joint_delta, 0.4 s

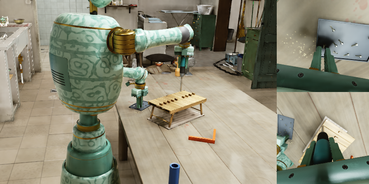R joints 98 17 -99 58 -114 102 -36, 597 -143 1041, 0 0 -100, 71 -71 0, 31. L joints 41 9 -69 84 72 -110 18, 386 8 784, 0 0 -100, 99 15 0, 9. Torso joints 380. Base. Camera -815 -1275 1507, 64 69 -34, 74 -67 2

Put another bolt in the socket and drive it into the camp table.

R498503500502500498500469 L500500500500500500500501
